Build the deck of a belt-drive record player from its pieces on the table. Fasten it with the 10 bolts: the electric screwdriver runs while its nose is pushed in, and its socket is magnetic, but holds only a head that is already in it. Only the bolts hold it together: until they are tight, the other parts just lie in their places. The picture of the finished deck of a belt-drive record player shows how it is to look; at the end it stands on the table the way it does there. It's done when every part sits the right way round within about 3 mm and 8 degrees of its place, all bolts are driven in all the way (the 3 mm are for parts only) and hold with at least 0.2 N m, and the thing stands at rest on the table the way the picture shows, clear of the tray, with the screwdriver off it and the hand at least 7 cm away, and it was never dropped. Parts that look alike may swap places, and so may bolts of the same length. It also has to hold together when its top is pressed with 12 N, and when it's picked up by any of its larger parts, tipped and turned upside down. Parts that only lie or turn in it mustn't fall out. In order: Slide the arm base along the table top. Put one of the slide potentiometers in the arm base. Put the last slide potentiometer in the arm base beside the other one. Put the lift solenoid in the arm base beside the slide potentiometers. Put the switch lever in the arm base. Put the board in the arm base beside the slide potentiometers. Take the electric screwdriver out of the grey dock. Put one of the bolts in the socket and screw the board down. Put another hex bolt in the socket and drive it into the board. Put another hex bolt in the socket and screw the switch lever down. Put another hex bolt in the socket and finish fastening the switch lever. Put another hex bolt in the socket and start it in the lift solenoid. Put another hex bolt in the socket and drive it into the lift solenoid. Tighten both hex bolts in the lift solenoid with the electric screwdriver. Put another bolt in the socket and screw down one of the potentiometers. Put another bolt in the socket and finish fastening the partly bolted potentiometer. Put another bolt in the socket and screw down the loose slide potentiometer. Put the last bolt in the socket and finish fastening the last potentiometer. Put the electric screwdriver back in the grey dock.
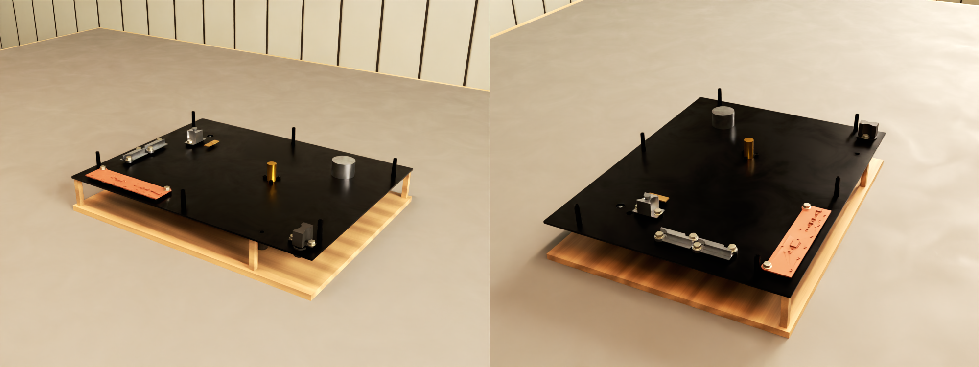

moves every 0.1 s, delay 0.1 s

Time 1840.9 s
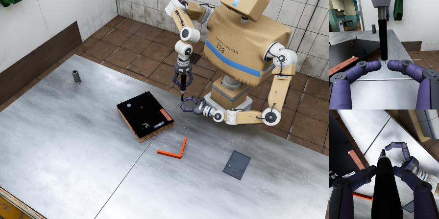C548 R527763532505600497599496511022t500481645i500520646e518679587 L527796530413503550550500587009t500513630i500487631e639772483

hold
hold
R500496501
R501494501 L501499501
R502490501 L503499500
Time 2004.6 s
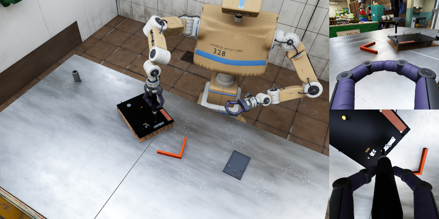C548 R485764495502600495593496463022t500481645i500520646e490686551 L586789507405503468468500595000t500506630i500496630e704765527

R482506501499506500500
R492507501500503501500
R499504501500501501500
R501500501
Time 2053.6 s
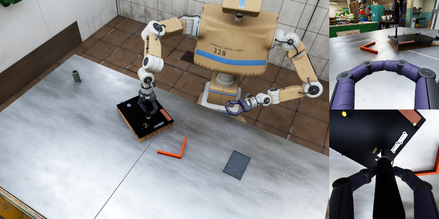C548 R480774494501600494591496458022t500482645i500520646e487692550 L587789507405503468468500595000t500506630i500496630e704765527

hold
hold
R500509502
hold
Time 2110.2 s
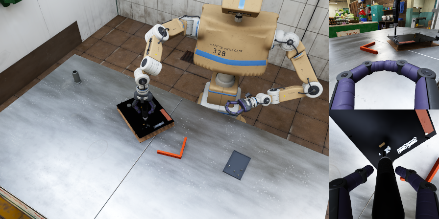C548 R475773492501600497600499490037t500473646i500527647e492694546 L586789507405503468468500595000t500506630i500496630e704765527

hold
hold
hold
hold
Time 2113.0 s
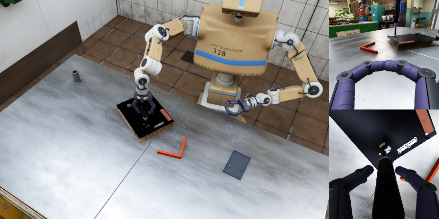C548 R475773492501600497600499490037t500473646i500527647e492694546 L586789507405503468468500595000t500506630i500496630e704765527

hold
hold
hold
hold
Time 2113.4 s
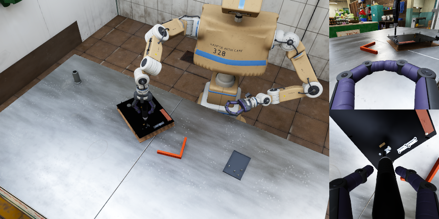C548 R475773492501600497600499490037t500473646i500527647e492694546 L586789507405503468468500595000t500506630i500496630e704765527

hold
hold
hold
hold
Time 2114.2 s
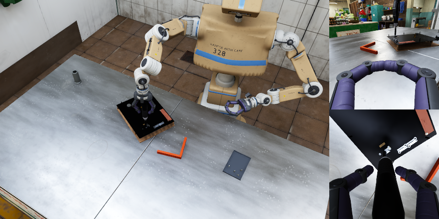C548 R475773492501600497600499490037t500473646i500527647e492694546 L586789507405503468468500595000t500506630i500496630e704765527

hold
hold
hold
hold
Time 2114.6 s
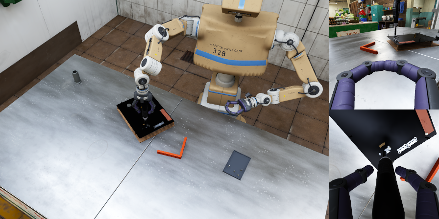C548 R475773492501600497600499490037t500473646i500527647e492694546 L586789507405503468468500595000t500506630i500496630e704765527

hold
hold
hold
hold
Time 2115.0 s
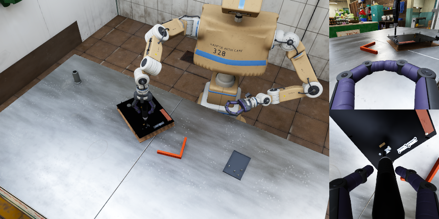C548 R475773492501600497600499490037t500473646i500527647e492694546 L586789507405503468468500595000t500506630i500496630e704765527

hold
hold
R501500502500500499500
R502500501
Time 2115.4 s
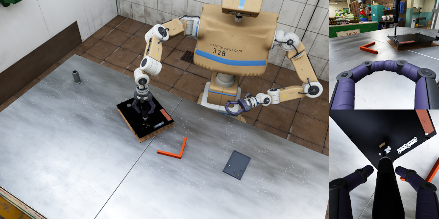C548 R475773492501600497600499490037t500473646i500527647e492694546 L586789507405503468468500595000t500506630i500496630e704765527

R502500500499500498500
R502500500499500498500
R501499501499500498500
hold
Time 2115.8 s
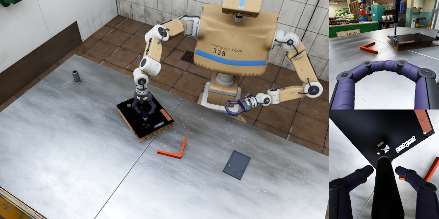C548 R475773492504600496599496491038t500473646i500527647e492694545 L586789507405503468468500595000t500506630i500496630e704765527

R501500502
hold
hold
hold
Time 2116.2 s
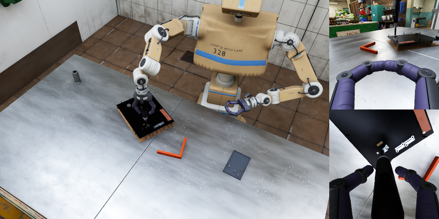C548 R476773492504600495599495491038t500473646i500527647e492694546 L586789507405503468468500595000t500506630i500496630e704765527

hold
hold
hold
hold
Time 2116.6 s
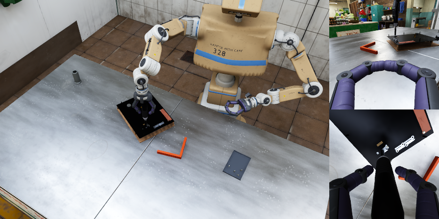C548 R476773492504600495599495491038t500473646i500527647e492694546 L586789507405503468468500595000t500506630i500496630e704765527

hold
hold
hold
hold
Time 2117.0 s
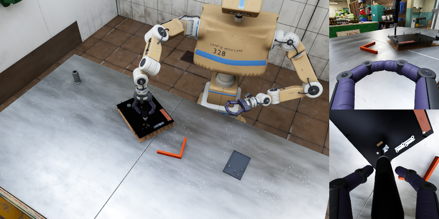C548 R476773492504600495599495491038t500473646i500527647e492694546 L586789507405503468468500595000t500506630i500496630e704765527

hold
hold
hold
hold
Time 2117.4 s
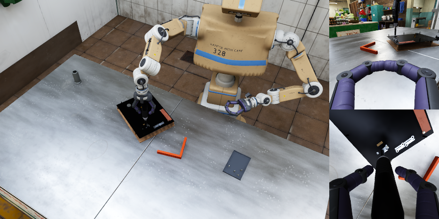C548 R476773492504600496599495491038t500473646i500527647e492694546 L586789507405503468468500595000t500506630i500496630e704765527

hold
hold
hold
hold
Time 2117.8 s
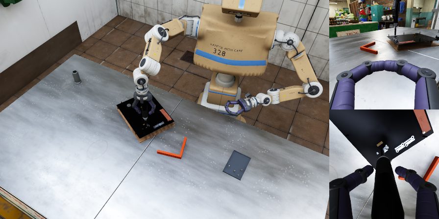C548 R476773492504600496599495491038t500473646i500527647e492694546 L586789507405503468468500595000t500506630i500496630e704765527

hold
hold
hold
hold
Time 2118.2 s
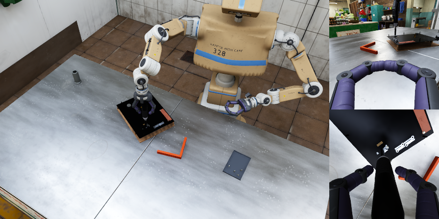C548 R476773492504600496599495491038t500473646i500527647e492694546 L586789507405503468468500595000t500506630i500496630e704765527

hold
hold
hold
hold
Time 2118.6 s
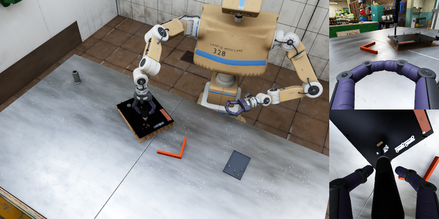C548 R476773492504600496599495491038t500473646i500527647e492694546 L586789507405503468468500595000t500506630i500496630e704765527

hold
hold
hold
hold
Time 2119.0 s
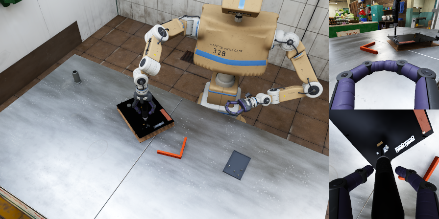C548 R476773492504600496599495491038t500473646i500527647e492694546 L586789507405503468468500595000t500506630i500496630e704765527

hold
hold
hold
hold
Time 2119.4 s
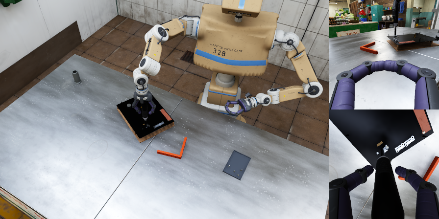C548 R476773492504600496599495491038t500473646i500527647e492694546 L586789507405503468468500595000t500506630i500496630e704765527

hold
hold
hold
hold
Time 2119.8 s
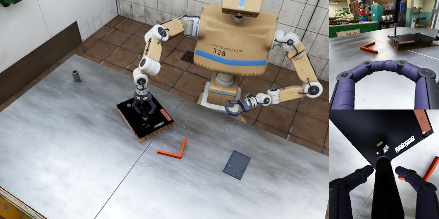C548 R476773492504600496599495491038t500473646i500527647e492694546 L586789507405503468468500595000t500506630i500496630e704765527

hold
hold
hold
hold
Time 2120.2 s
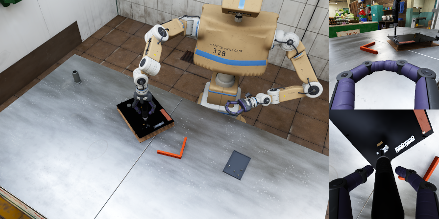C548 R476773492504600496599495491038t500473646i500527647e492694546 L586789507405503468468500595000t500506630i500496630e704765527

hold
Rt500502501i500496500
Rt500504501i500495500
Rt500504500i500495500
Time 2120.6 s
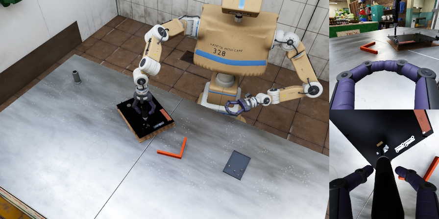C548 R476773492504600496599495491035t500474646i500526647e492694546 L586789507405503468468500595000t500506630i500496630e704765527

Rt500506500i500495500
Rt500506500i500495500
Rt500501500i500495500
R501499502t500509496i500487495
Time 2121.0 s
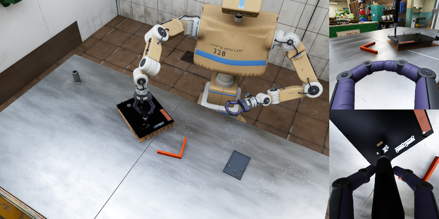C548 R476773492504600496599495490026t500479647i500521647e492694546 L586789507405503468468500595000t500506630i500496630e704765527

Rt500520491i500471487
Rt500530485i500460476
Ri500460476
Rt500530485i500459476
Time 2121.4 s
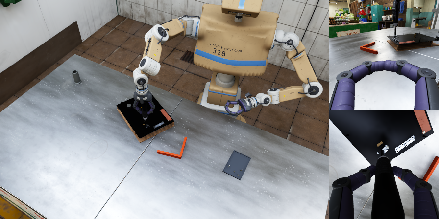C548 R476773492504600496599495490022t500480646i500519646e492694546 L586789507405503468468500595000t500506630i500496630e704765527

Rt500529485
hold
hold
hold
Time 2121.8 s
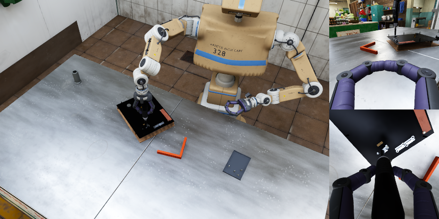C548 R475773492504600496599495490022t500480645i500519646e492694546 L586789507405503468468500595000t500506630i500496630e704765527

hold
hold
hold
hold
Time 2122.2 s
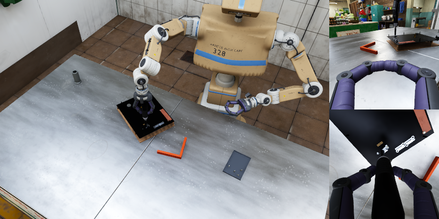C548 R475773492504600496599495491022t500480645i500519646e492694546 L586789507405503468468500595000t500506630i500496630e704765527

hold
hold
hold
hold
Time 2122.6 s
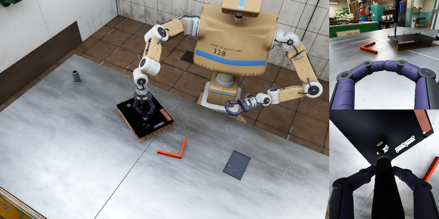C548 R475773492504600496599495491022t500480645i500519646e492694546 L586789507405503468468500595000t500506630i500496630e704765527

hold
hold
hold
hold
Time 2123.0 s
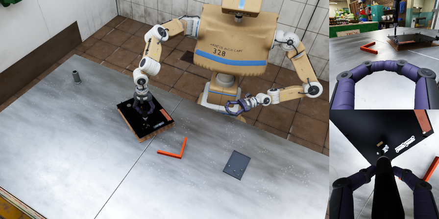C548 R476773492504600496599495491022t500480645i500519646e492694546 L586789507405503468468500595000t500506630i500496630e704765527

hold
hold
hold
hold
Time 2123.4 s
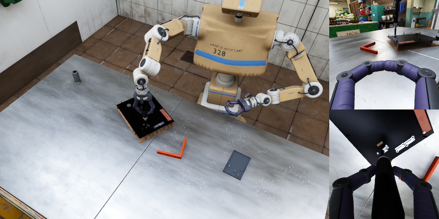C548 R476773492504600496599495491022t500480645i500519646e492694546 L586789507405503468468500595000t500506630i500496630e704765527

hold
hold
hold
hold
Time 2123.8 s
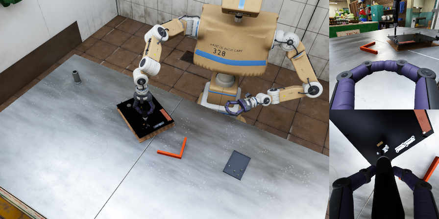C548 R476773492504600496599495491022t500480645i500519646e492694546 L586789507405503468468500595000t500506630i500496630e704765527

hold
hold
hold
hold
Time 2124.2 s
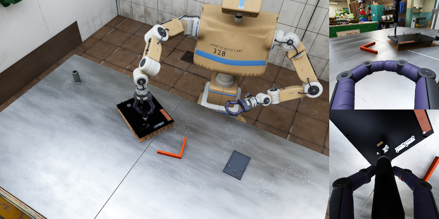C548 R475773492504600496599495491022t500480645i500519646e492694546 L586789507405503468468500595000t500506630i500496630e704765527

hold
hold
hold
hold
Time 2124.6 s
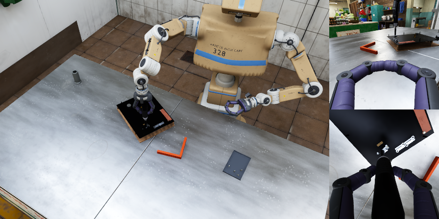C548 R476773492504600496599495491022t500480645i500519646e492694546 L586789507405503468468500595000t500506630i500496630e704765527

hold
hold
hold
hold
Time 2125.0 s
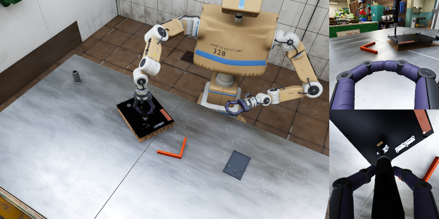C548 R476773492504600496599495491022t500480645i500519646e492694546 L586789507405503468468500595000t500506630i500496630e704765527

hold
hold
hold
hold
